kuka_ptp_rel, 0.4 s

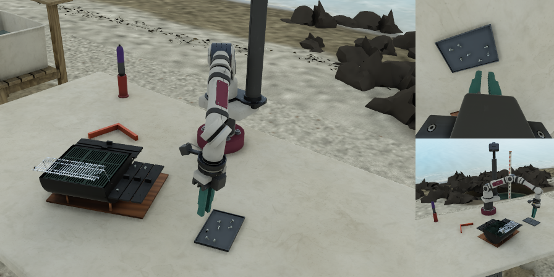R joints -36 59 56 -31 84 -73, 429 283 89, -2 -15 -99, 100 -5 -1, 12. Camera 1177 902 839, -68 -55 -49, -64 77 1

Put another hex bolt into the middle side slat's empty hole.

PTP_REL {A1 0.43, A2 3.70, A3 0.74, A4 7.91, A5 -9.74, A6 1.20}
GRIP(12.4)
